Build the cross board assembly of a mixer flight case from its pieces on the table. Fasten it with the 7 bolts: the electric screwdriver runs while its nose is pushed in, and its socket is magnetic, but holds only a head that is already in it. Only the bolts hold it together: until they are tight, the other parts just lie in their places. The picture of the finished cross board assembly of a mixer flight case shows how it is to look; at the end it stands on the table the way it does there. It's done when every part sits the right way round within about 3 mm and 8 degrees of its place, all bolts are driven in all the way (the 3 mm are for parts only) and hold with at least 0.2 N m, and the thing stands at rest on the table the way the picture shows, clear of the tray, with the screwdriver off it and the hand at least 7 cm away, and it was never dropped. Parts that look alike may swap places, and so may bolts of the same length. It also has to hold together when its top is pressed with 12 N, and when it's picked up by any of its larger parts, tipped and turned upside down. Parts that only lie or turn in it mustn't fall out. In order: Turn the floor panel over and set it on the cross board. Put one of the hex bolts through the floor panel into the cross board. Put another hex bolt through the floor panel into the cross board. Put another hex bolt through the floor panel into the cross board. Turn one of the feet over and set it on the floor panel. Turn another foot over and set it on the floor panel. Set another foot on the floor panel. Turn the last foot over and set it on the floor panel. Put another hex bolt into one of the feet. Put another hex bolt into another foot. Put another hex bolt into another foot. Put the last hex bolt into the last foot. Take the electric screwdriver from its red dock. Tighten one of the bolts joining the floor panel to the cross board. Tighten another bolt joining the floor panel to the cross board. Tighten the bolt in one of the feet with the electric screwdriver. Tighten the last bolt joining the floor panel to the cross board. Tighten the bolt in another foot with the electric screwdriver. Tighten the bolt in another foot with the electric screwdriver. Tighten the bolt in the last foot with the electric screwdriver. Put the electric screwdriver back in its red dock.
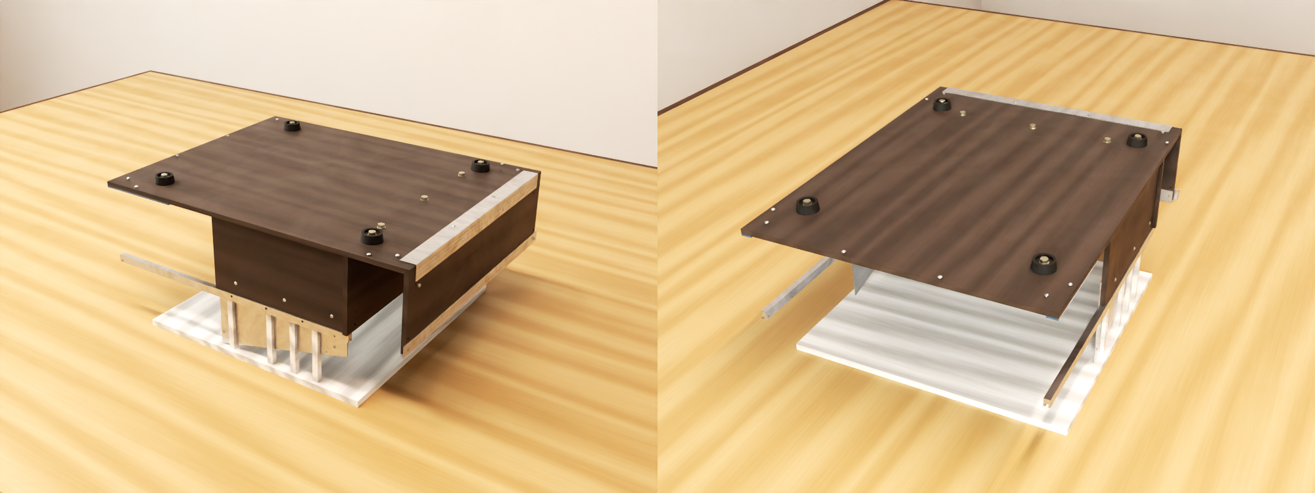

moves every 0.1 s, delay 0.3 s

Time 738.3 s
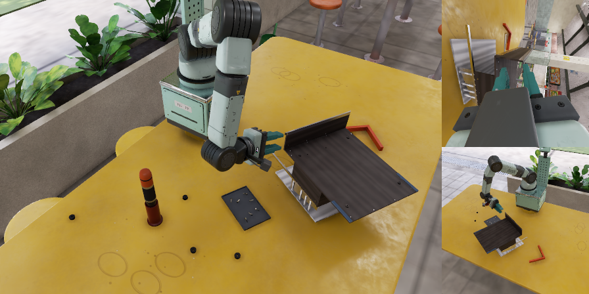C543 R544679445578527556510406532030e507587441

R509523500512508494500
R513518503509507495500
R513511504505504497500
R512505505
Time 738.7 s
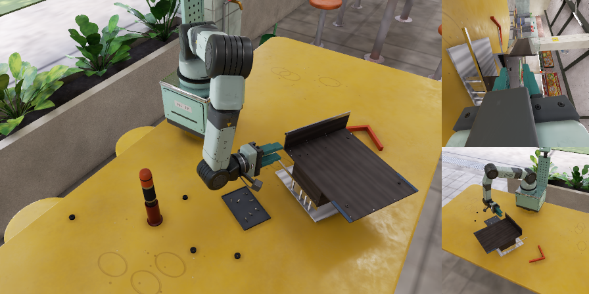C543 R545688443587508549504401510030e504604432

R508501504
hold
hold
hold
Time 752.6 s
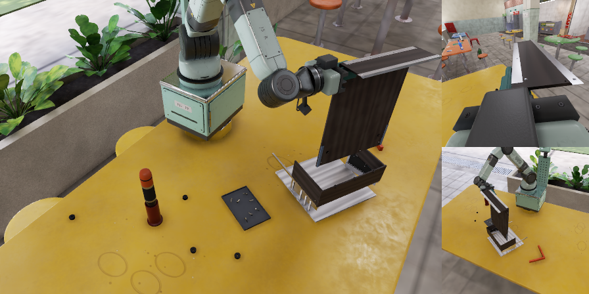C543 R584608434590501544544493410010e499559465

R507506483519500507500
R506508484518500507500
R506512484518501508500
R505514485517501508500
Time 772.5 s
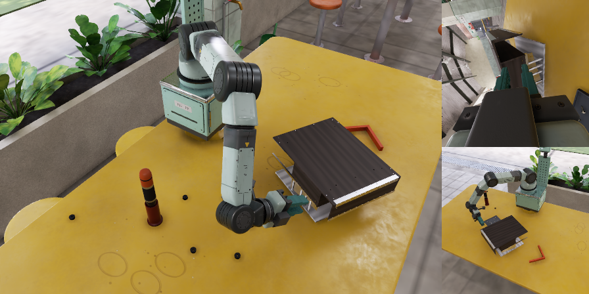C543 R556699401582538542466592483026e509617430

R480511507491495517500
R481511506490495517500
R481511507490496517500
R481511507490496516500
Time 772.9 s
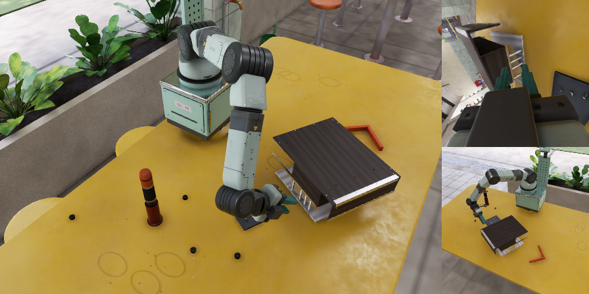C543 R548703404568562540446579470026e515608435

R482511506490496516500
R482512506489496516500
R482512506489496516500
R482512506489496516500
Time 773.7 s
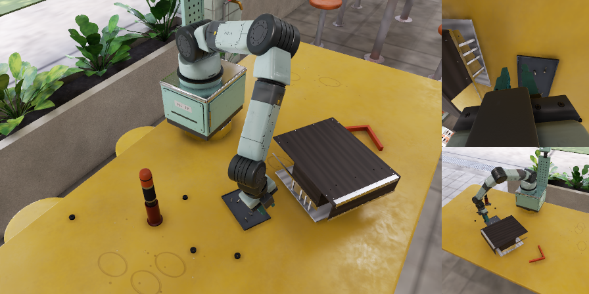C543 R534712408531592523425538446026e531598448

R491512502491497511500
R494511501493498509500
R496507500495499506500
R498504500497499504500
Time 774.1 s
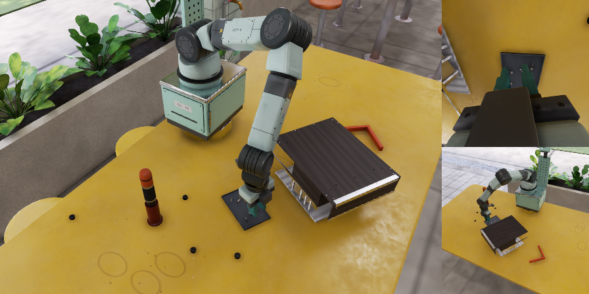C543 R527718410508599507424510436026e540598455

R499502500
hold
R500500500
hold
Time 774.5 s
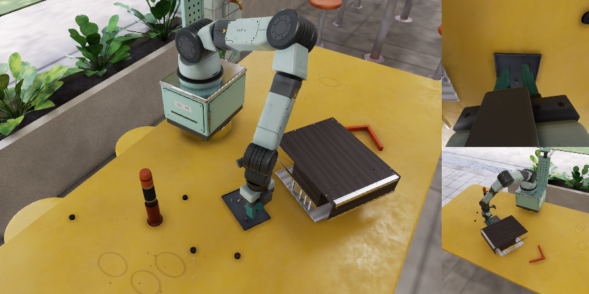C543 R526721410500600500424500435026e545600459

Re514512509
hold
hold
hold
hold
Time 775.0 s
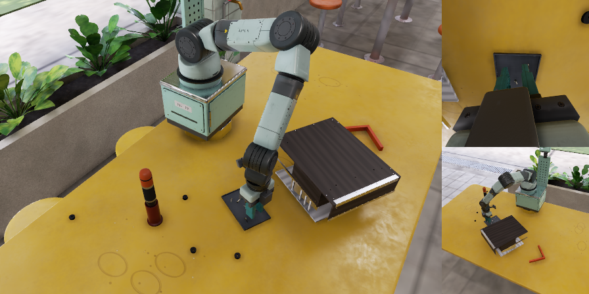C543 R526721410500600500424500435026e547601460

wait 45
R500499500500501500500
R499497501500504500500
R498495502500509500500
R497495503500513500500
R495495504500516500500
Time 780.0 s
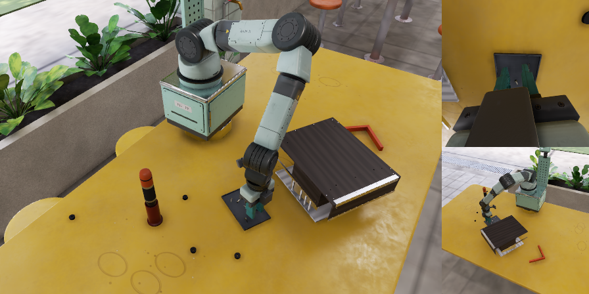C543 R526721410500600500424500435026e548603461

R493496506500518500500
R493497507500519500500
R492498508500520500500
R491499507500520500500
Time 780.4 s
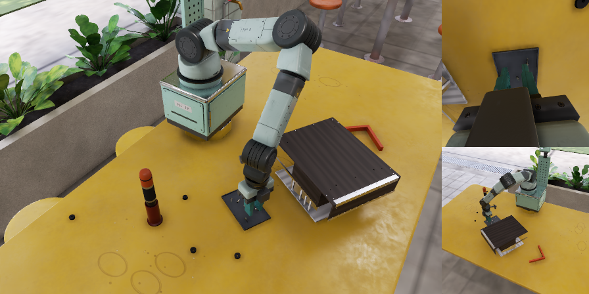C543 R524719411500600500414500449026e549602462

R491500507500519500500
R491500508500519501500
R491500508500519501500
R492501508500519500500
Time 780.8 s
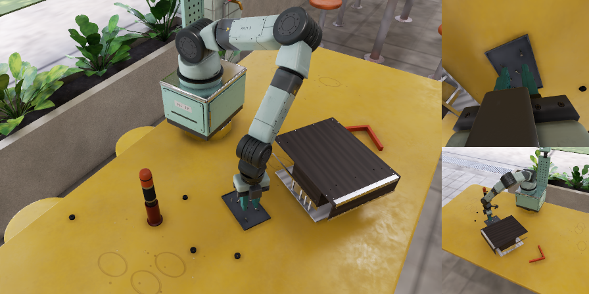C543 R521718414500600500403500475026e549601463

R492502508500519500500
R492502507500520500500
R492502507500519500500
R492503506500518500500
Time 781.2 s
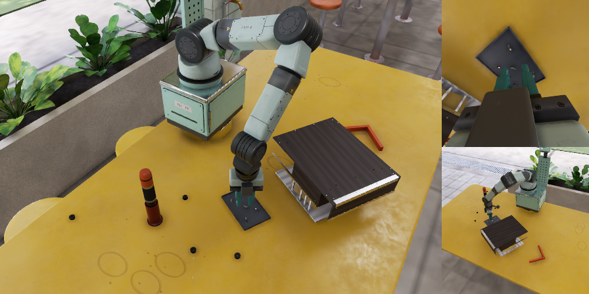C543 R517718417500600500400500502026e549600464

R493504506500517500500
R495505505500515500500
R497504503500513500500
R498503502500509500500
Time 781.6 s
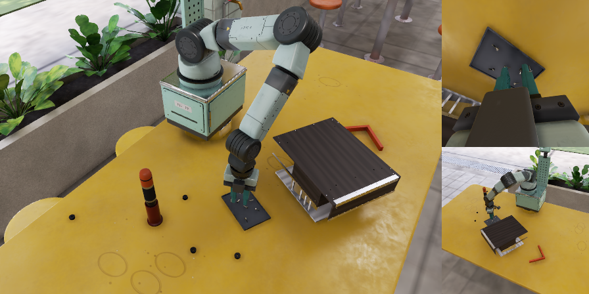C543 R514719420500600500404500529026e549601464

R499502501500505500500
R500502500500502500500
R500501500
hold
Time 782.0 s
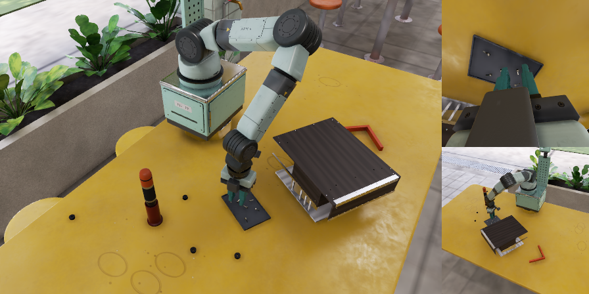C543 R512721422500600500411500546026e549602463

hold
Re491491494
hold
hold
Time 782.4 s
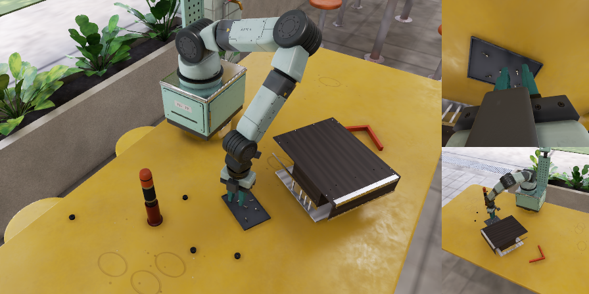C543 R512721422500600500412500548026e549602463

hold
hold
hold
hold
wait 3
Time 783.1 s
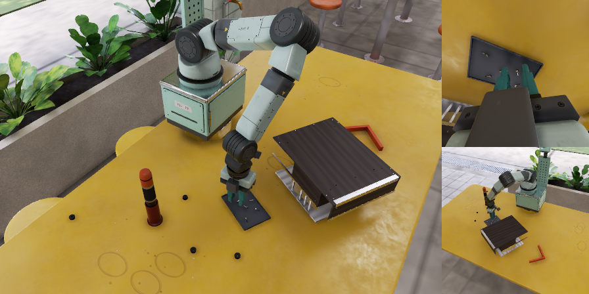C543 R512721422500600500412500548026e547600461

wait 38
R500501500500500500486
R500502500
R500505500
R500508500
R500510501
R500510501
R500508500
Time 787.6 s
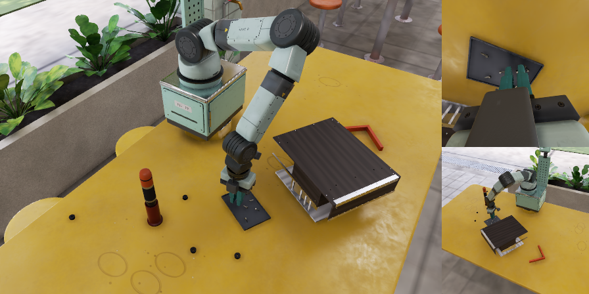C543 R512723422500600500412500548012e547601461

R500505499
R500503500
hold
hold
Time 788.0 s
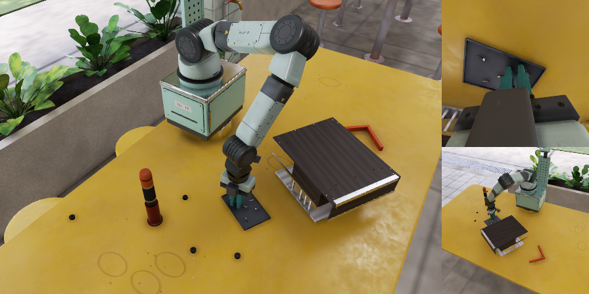C543 R512726422500600500412500548012e547603459

hold
R500500500500501500488
hold
hold
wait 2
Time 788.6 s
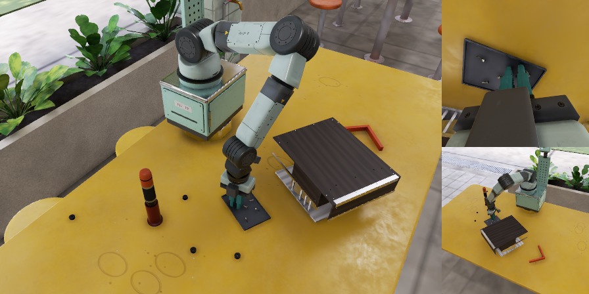C543 R512727422500600500412500548012e547604459

hold
hold
hold
hold
Re483486489
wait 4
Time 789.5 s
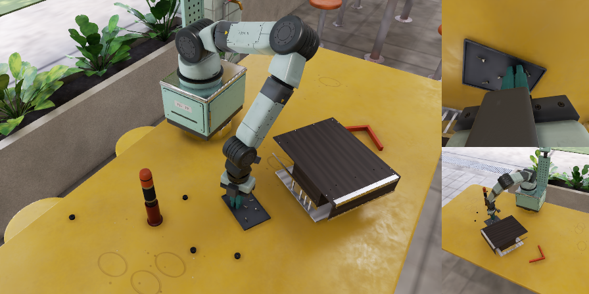C543 R512727422500600500413500549006e545602458

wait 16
R500497500
R501491500500499499500
R503480500501497499500
R508467500501495498500
R514457499502493496500
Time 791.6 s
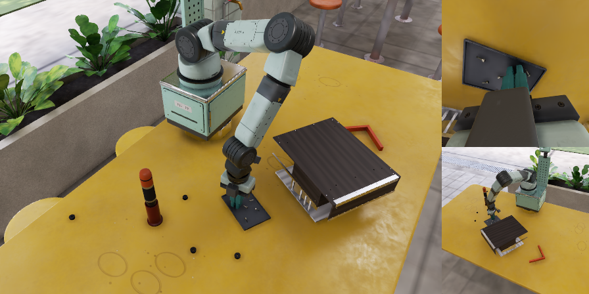C543 R512727422500600500413500549006e543600456

R519453499503490494500
R522454500503487493500
R526459500503485491500
R528468500503484490500
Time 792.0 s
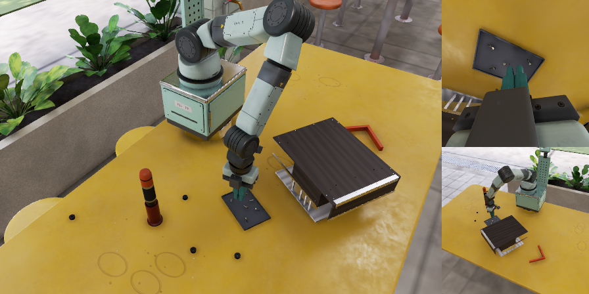C543 R515714422503600501410502543006e542590462

R529476500502483490500
R528483501502483490500
R529487501502484489500
R529490501501484489500
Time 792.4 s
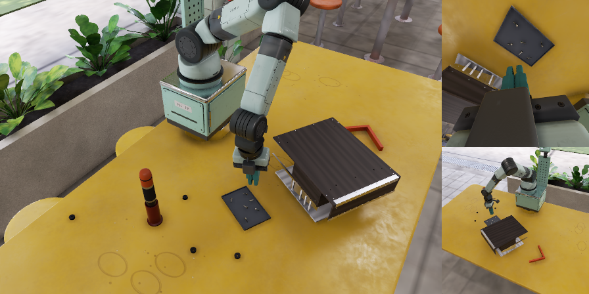C543 R526697422514599507404512524006e538578468

R529492501500484489500
R528493502500484488500
R528494502500484488500
R528494502500484488500
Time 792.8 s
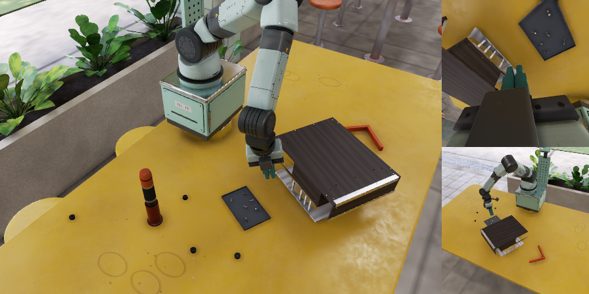C543 R538691422526596514403526501006e535575468

R527494501499485488500
R527494501499485487500
R526494502498485487500
R526493502498485487500
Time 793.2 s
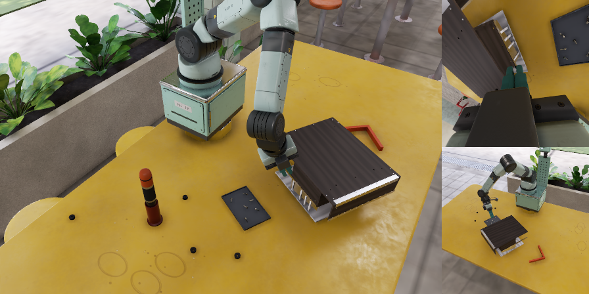C543 R549689423537590522411541480006e533576466

R525492502497486487500
R524492502497486487500
R524491501497486486500
R523490501497486486500
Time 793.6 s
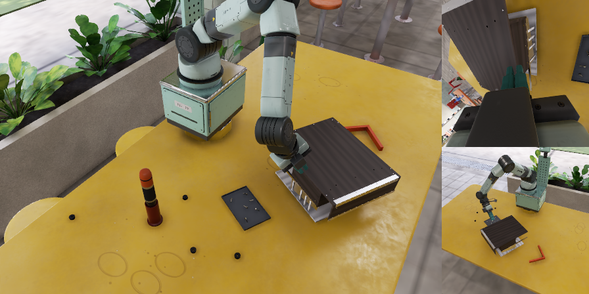C543 R559686424546584528424554463006e531577463

R522489501496487486500
R521488501495488486500
R521487502495488486500
R520487501495488486500
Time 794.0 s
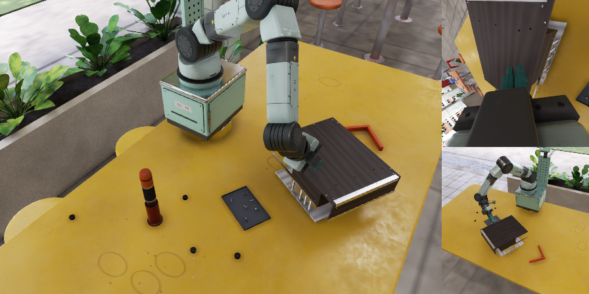C543 R570682425556575536448566445006e530579459

R519487500495488486500
R519486500495488485500
R518485500494488485500
R516485500494489485500
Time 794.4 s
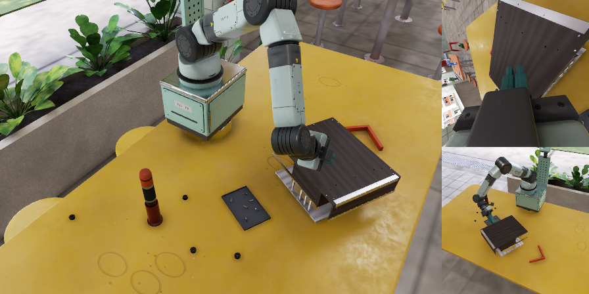C543 R579677425563565542473569433006e528581457

R516485500494490485500
R514486499494490485500
R514486499494490484500
R513487498493491484500
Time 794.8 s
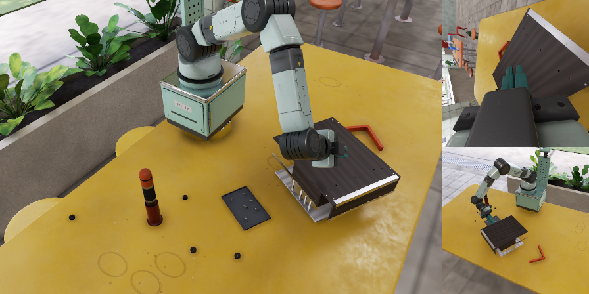C543 R586671426568555548500566425006e527583454

R512488498493492484500
R511490499493492484500
R509493498493491484500
R509497497492492484500
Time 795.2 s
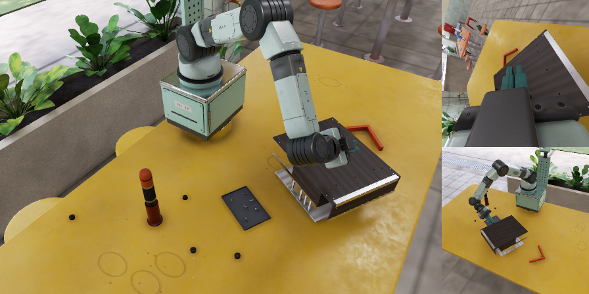C543 R592665425572544554524556421006e526587451

R508502497492493484500
R507509498492493484500
R506519497492493484500
R505528497493494485500
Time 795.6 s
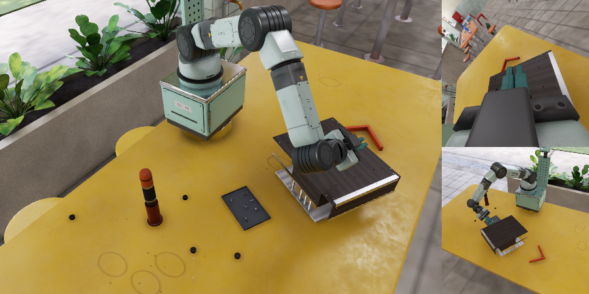C543 R596662424574533559546540420006e525592447

R504537497493495487500
R502538497494497490500
R501535498496498493500
R501527499498499496500
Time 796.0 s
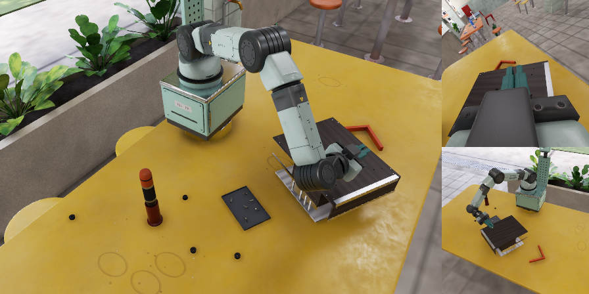C543 R599669423574523563560519422006e526604442

R501519500
R500509500
R500503500
R500501500
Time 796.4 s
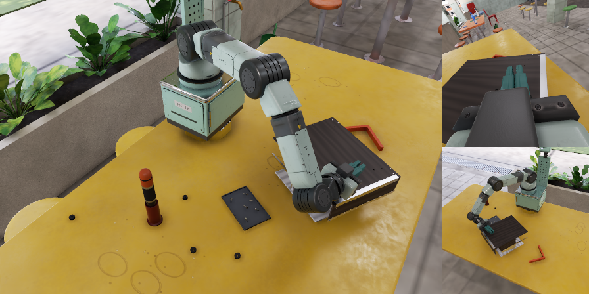C543 R600682422574518565565507424006e527619438

hold
hold
Re510501506
hold
hold
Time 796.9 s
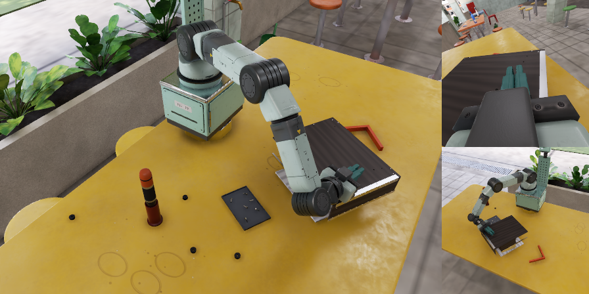C543 R600686422574518565565507424006e527621438

hold
hold
hold
hold
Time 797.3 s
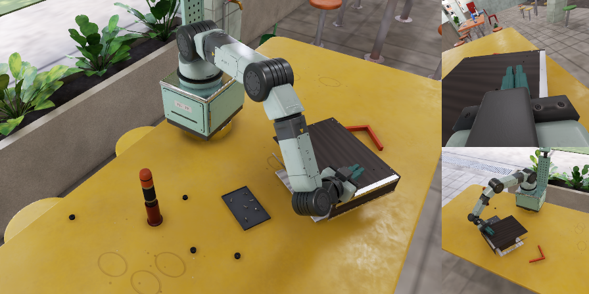C543 R600686422574518565565507424006e530621439

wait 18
R500501500
R500502500499500499500
R500503500
R500503500
R500502500500500499500
R500502500
hold
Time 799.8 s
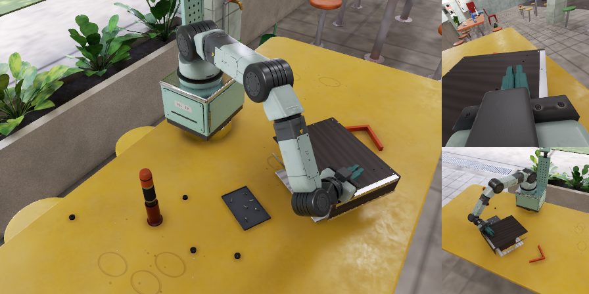C543 R600686422574518564565506424006e529622439

R500501500
R500501500
R500502500
hold
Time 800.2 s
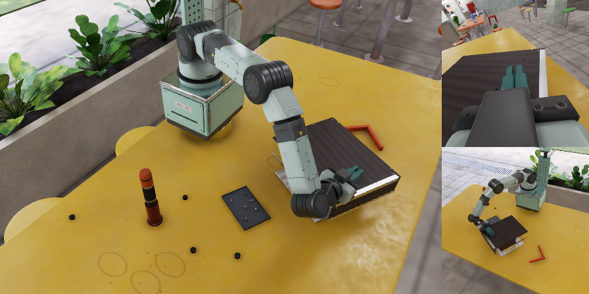C543 R600687422574517564565505424006e529623439

hold
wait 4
Re505500503
hold
hold
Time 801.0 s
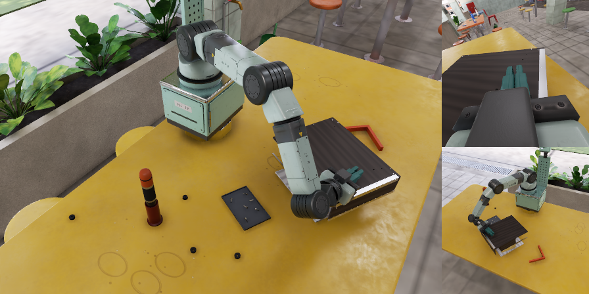C543 R600688422575517564565505424006e529623439

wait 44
R500501501499500500500
R500502501499500499500
hold
R500501501500500499514
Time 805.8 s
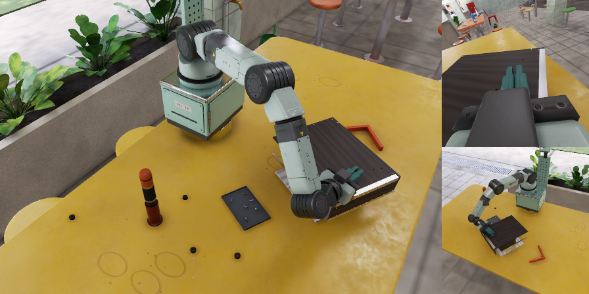C543 R600688422574517564565505424006e531623440

R500500501500500499509
hold
hold
R500497499
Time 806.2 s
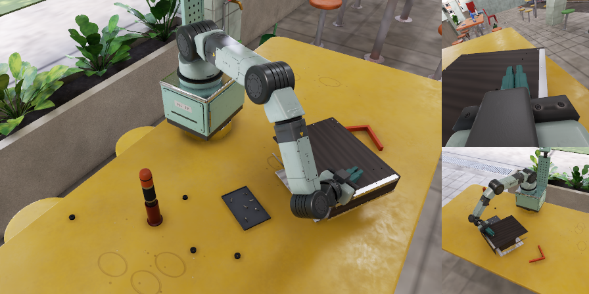C543 R600688423575517564565503424013e531623440

R500491499
R500481500
R500467500
R502458499500501500500
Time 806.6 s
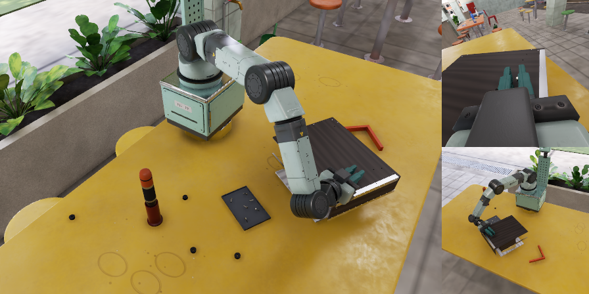C543 R600688423575517564565503424015e531623440

R506459495500504501500
R513467491499508501500
R521480484499513502500
R525490480499517502500
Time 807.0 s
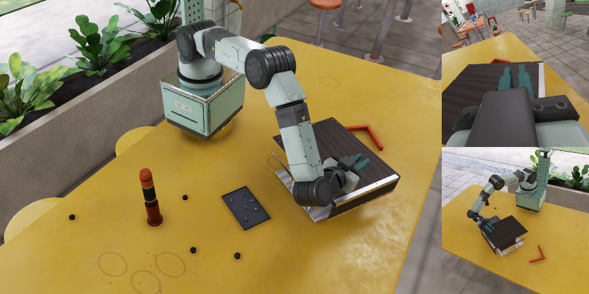C543 R600674422576517563564503423015e530613441

R525494477499519502500
R523494475500519503500
R520495474501519503500
R517495474501520503500
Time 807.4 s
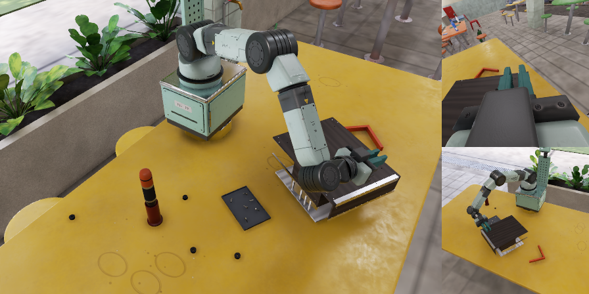C543 R609666415586520547547503412015e530604444

R515496474502520504500
R512497475503520504500
R509498476504519504500
R506498476504520504500
